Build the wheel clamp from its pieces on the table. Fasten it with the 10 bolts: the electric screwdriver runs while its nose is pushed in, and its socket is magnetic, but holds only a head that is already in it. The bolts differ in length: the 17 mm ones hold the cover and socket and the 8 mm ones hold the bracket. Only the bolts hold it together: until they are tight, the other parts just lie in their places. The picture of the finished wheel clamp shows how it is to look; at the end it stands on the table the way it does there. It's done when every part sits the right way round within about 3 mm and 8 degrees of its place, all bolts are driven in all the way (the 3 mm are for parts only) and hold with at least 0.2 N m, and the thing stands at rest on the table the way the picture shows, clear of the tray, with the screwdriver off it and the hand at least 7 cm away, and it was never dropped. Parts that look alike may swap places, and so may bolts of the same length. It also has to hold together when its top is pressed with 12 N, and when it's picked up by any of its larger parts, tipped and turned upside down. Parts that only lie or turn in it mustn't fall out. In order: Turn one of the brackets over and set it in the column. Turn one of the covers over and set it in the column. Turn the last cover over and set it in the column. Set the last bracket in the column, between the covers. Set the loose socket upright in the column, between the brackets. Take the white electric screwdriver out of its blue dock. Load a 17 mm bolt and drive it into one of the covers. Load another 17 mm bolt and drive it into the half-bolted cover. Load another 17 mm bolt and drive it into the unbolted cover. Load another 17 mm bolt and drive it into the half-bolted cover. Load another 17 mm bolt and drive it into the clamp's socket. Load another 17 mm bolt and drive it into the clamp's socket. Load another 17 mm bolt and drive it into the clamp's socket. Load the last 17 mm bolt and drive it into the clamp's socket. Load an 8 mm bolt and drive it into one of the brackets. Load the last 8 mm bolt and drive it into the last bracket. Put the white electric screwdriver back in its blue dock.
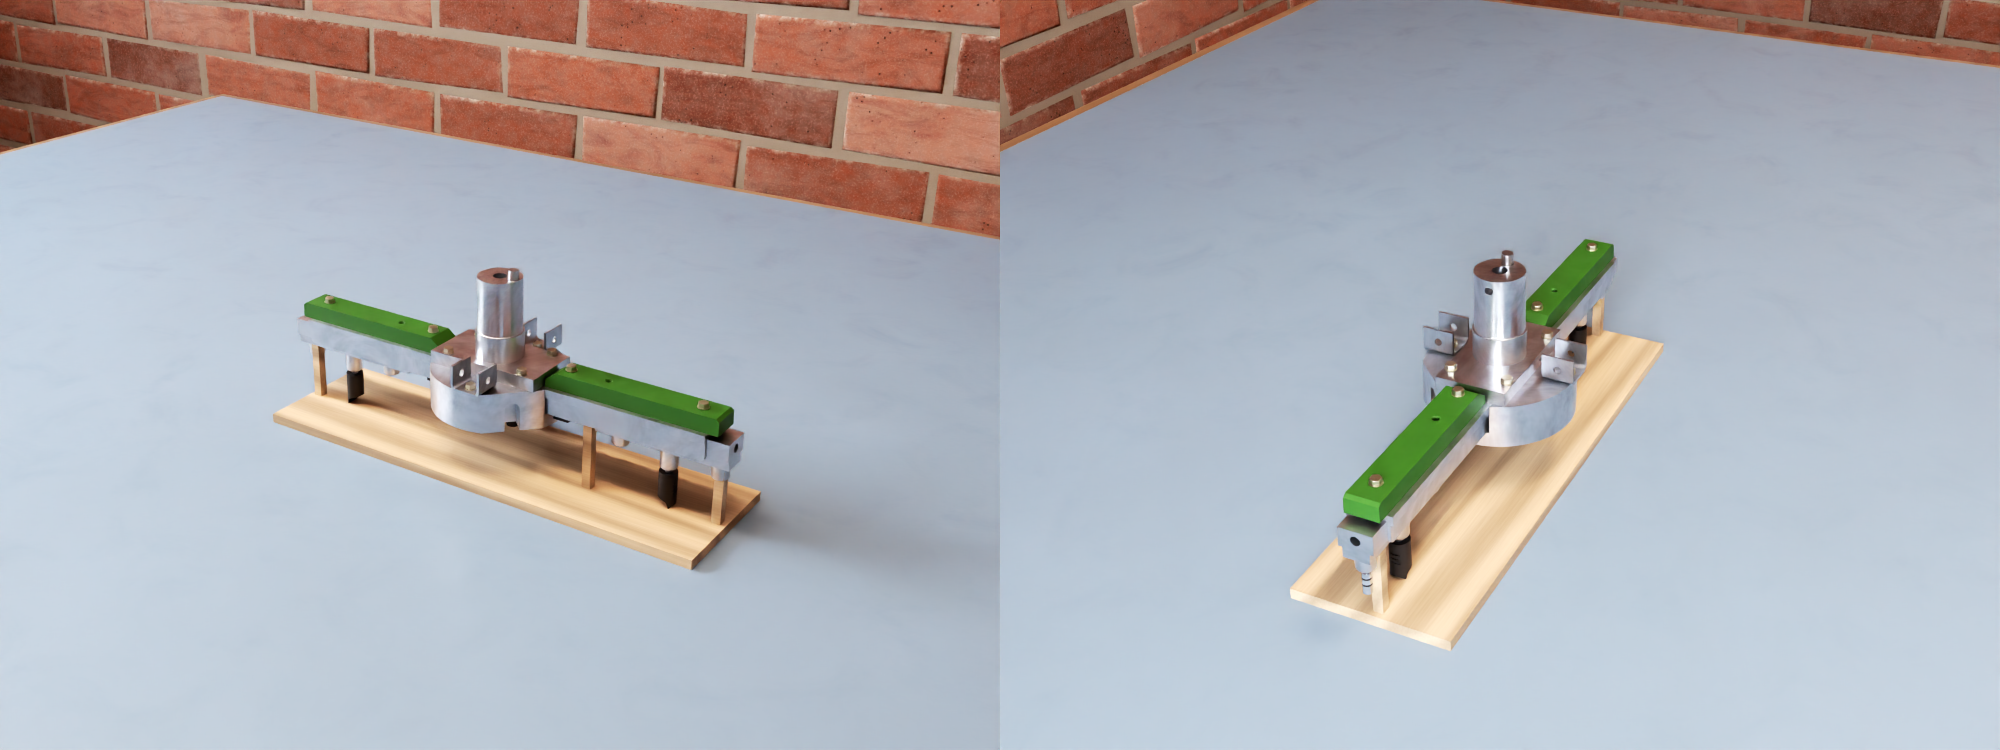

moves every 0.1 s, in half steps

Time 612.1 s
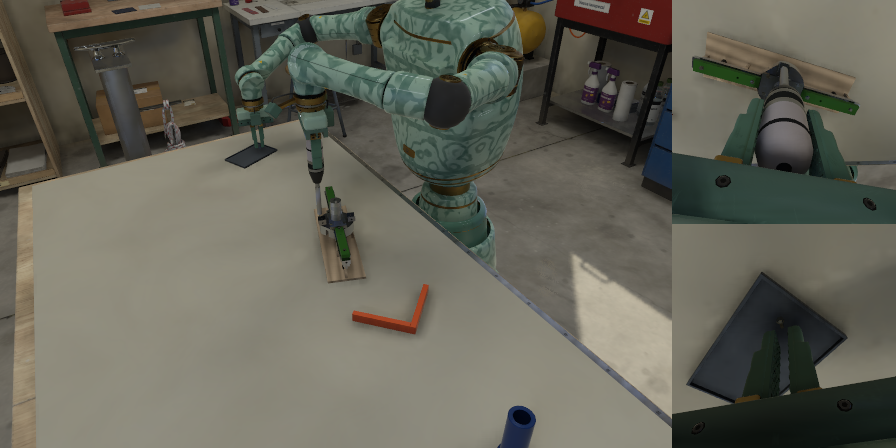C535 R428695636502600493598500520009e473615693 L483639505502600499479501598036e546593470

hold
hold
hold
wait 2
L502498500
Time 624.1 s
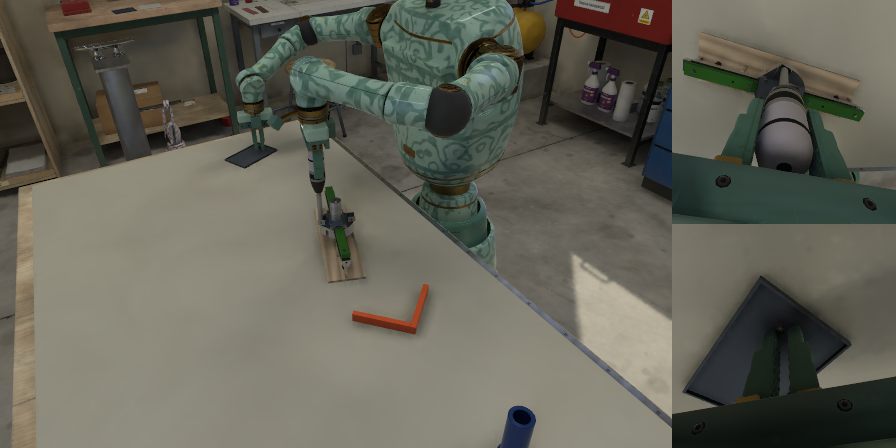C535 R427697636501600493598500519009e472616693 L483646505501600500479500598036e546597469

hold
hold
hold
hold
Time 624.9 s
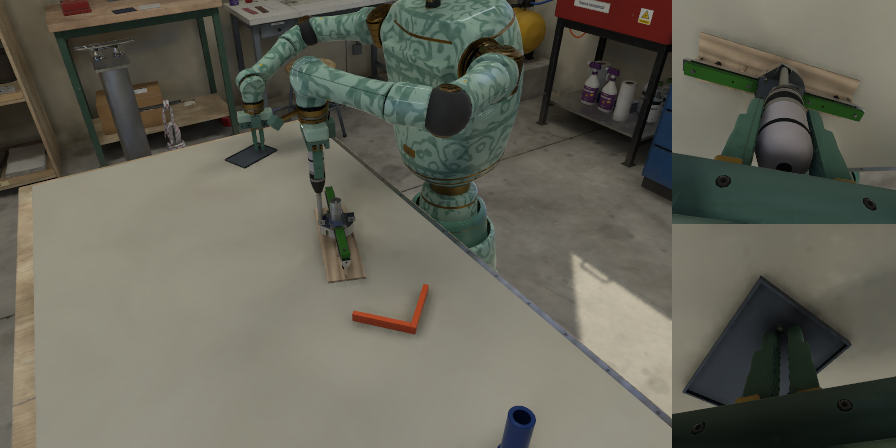C535 R427697636501600493598500519009e472616693 L483646505501600500479500598036e546597469

hold
hold
hold
hold
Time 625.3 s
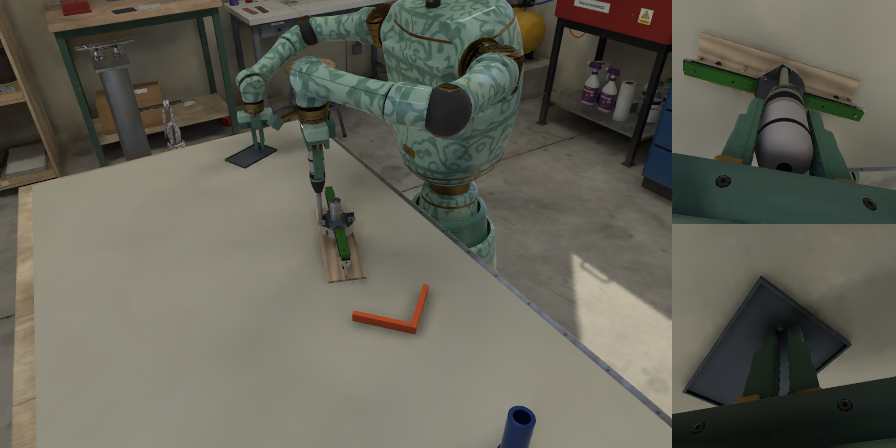C535 R427697636501600493598500519009e472616693 L483646505501600500479500598036e546597469

hold
R502504500500500500497
hold
R500504500
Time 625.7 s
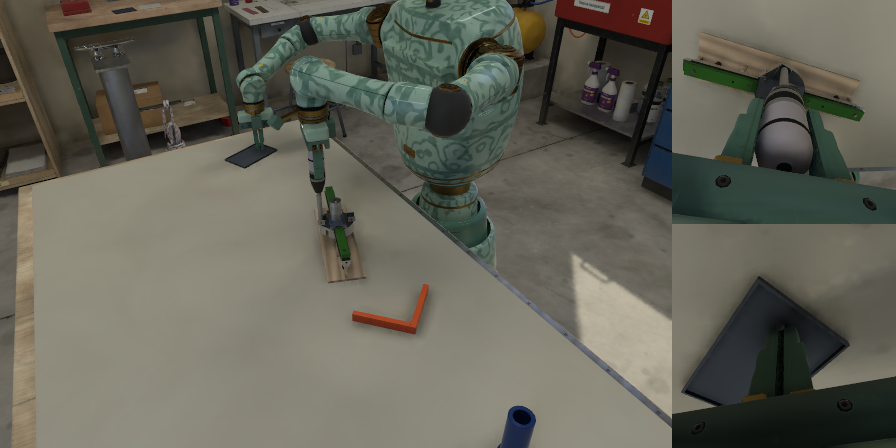C535 R428697637501600493598500519003e473616693 L483646505501600500479500598036e546597469

hold
hold
hold
R498504500500500500495
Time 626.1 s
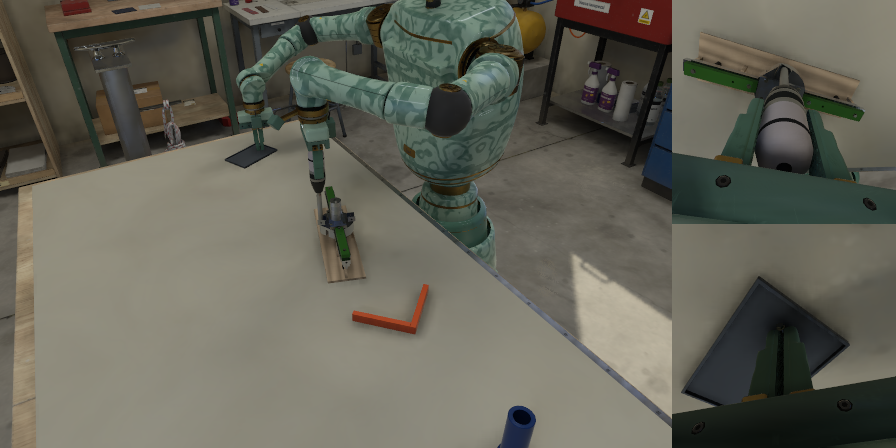C535 R428697636501600493598500519003e473616693 L483646505501600500479500598036e546597469

L500508498
hold
hold
hold
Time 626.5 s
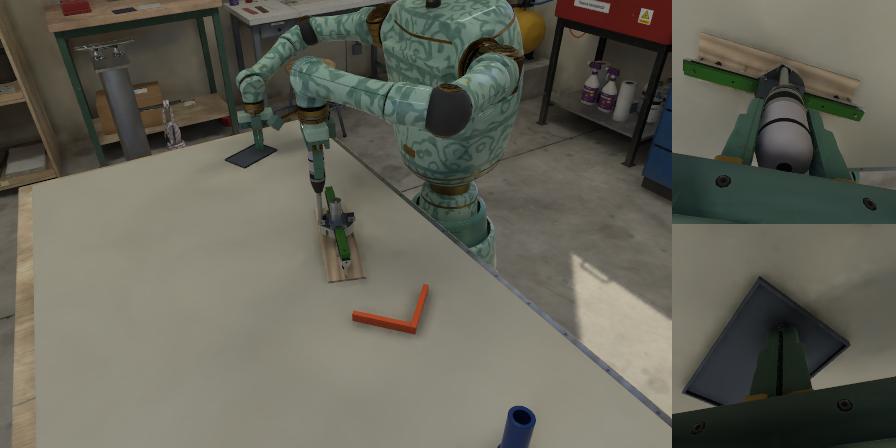C535 R428697637501600493598500519002e472616693 L483646505501600500479500598036e546597469

hold
hold
hold
hold
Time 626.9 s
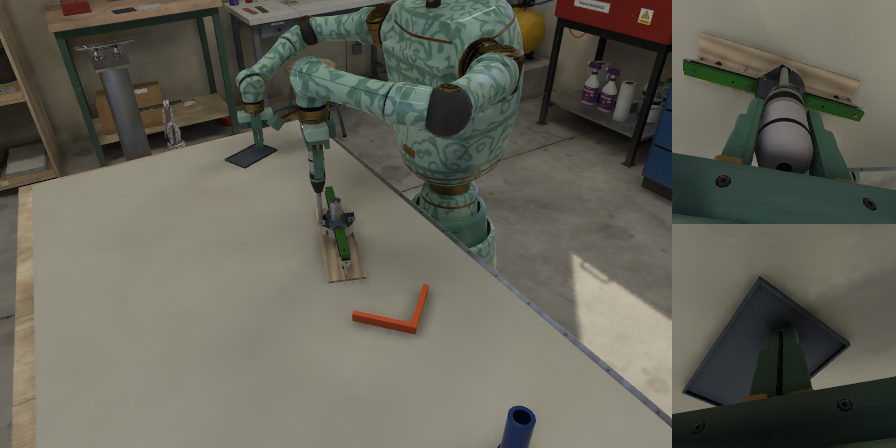C535 R428697637501600493598500519002e472616693 L483646505501600500479500598036e546597469

hold
hold
hold
hold
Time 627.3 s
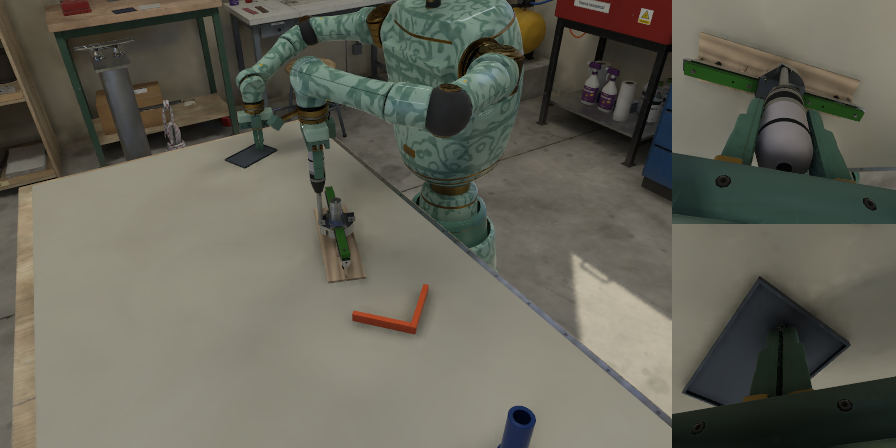C535 R428697637501600493598500519002e472616693 L483646505501600500479500598036e546597469

hold
hold
hold
hold
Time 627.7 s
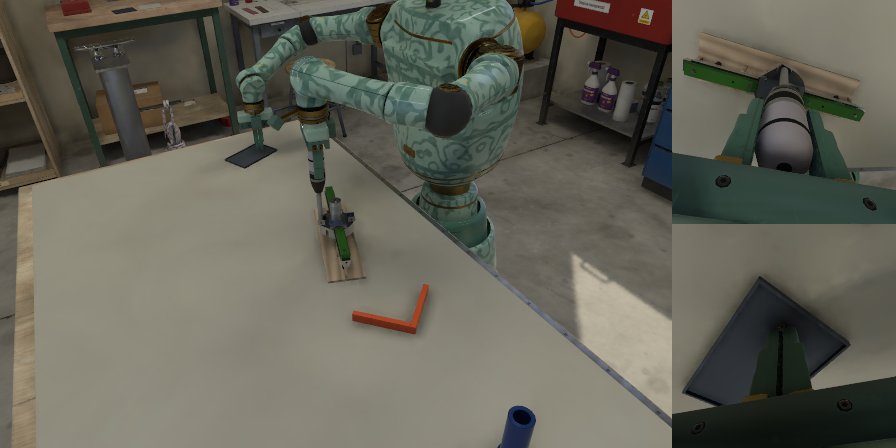C535 R428697637501600493598500519002e472616693 L483646505501600500479500598036e546597469

hold
hold
hold
hold
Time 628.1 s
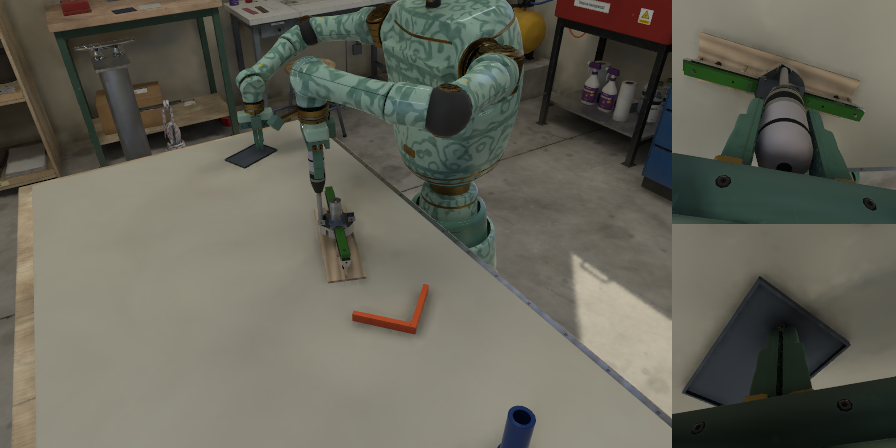C535 R428697637501600493598500519002e472616693 L483646505501600500479500598036e546597469

hold
R500498500
R500478498500498500500
R502458492496492500500
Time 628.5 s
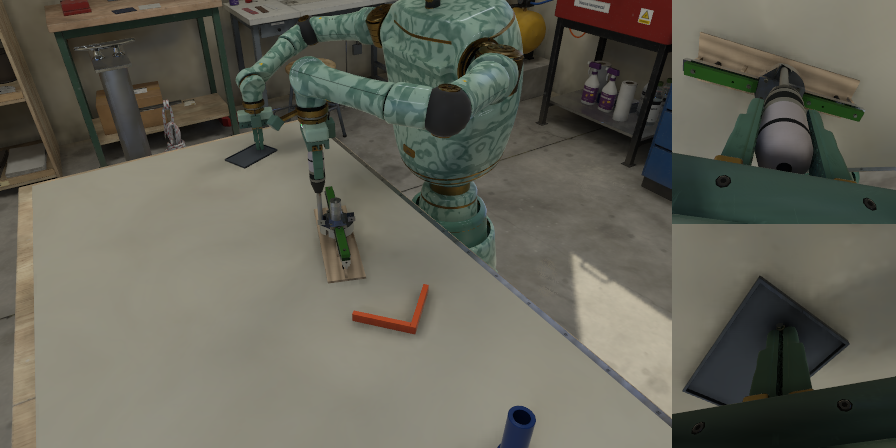C535 R428695636501600493598500520002e473615693 L483646505502600500479500598036e546597469

R509454474490474502500
R515464458484456502500
R518476446480444501500
R520486443478440501500
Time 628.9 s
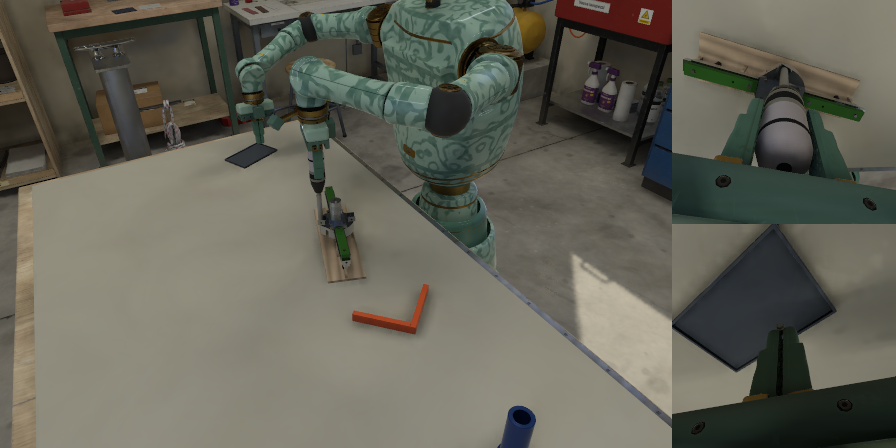C535 R431687628504599483588505547002e473613694 L483646505501600500479500598036e546597469

R520488443478438503500
R520488445476438507500
R522488443474440509500
R522488443472442509500
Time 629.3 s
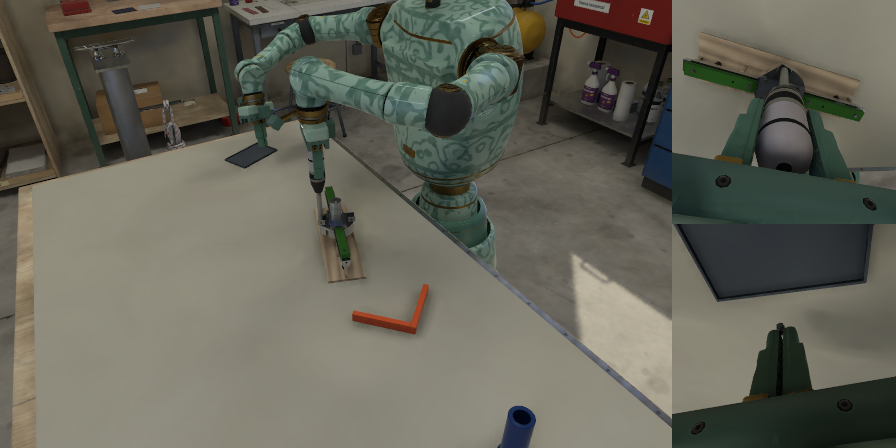C535 R436685616510595469557520580002e471615691 L483646505502600500479500598036e546597469

R520488443472442511500
R520488443472442515500 L500508498
R522486443469444517500e490504486
R522488445469446519500
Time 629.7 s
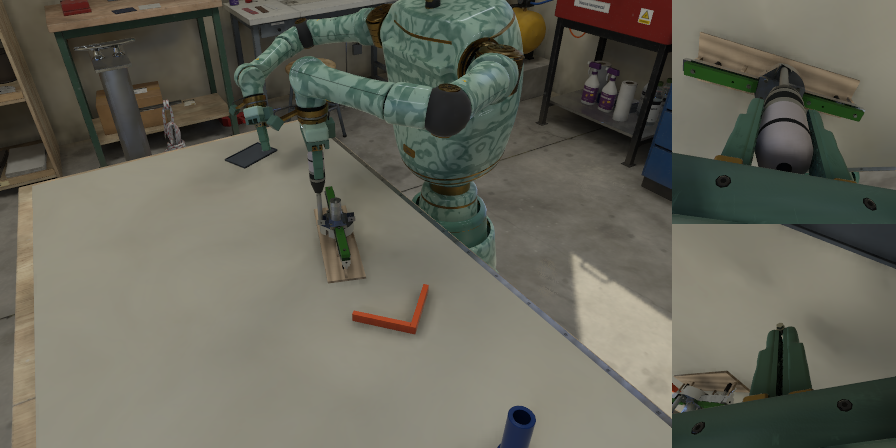C535 R441682603517588455516542589002e469617688 L483646505502600500479500598036e546597469

R520488445467446521500 L500508498
R522488445467448521500
R520486445465450523500
R520486445465450527500
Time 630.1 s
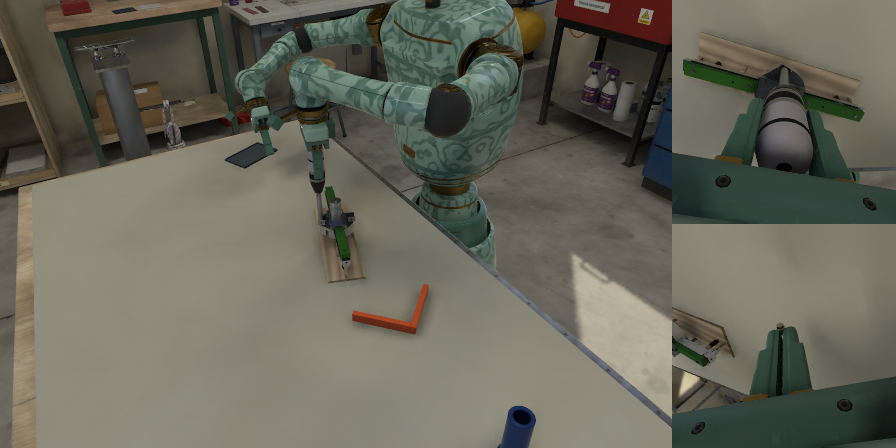C535 R445679592523579443473562574002e467620684 L483646505502600500479500598036e546597470

R520486445463452529500 L500510498
R522486445463454529500
R520486445463456531500 L502510498
R520486445461458531500
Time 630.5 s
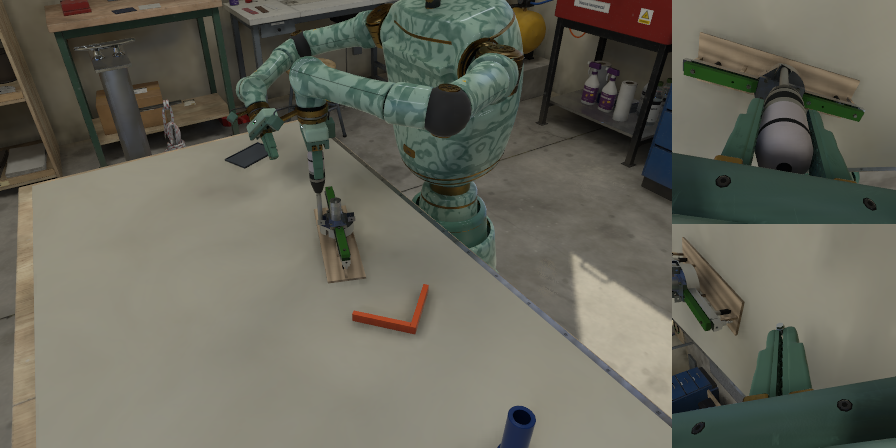C535 R450676580529568432437567540002e466625679 L483646505502600500479500598036e546597469

R520488445461460533500
R520486445459462535500
R520486445459464537500
R520486447459466539500 L500512498
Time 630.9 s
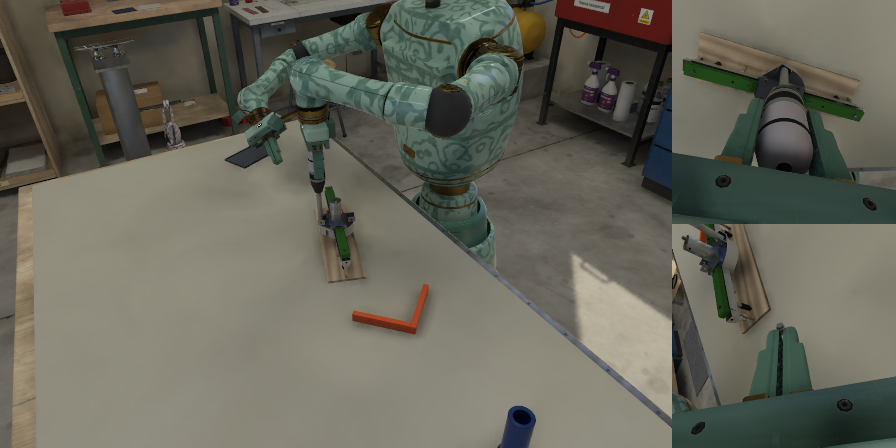C535 R454674568535554423415553499002e466631674 L483646505501600500479500598036e546597469

R520486447459468539500
R520486447459470539500
R517486448459472539500
R515486454461476537500
